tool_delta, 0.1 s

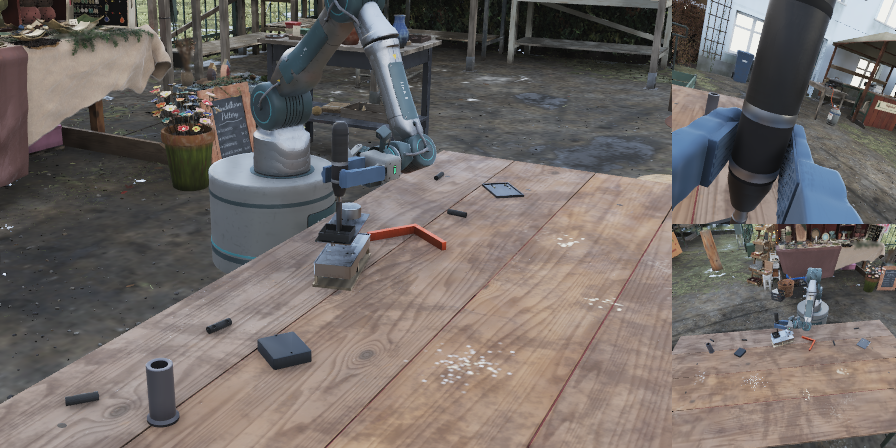R -8 481 1594, -73 -1 -68, -68 0 73, 30. Base. Camera 703, 0 34 94, 100 -1 0

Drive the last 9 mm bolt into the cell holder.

R498501499500500499470 B500500500
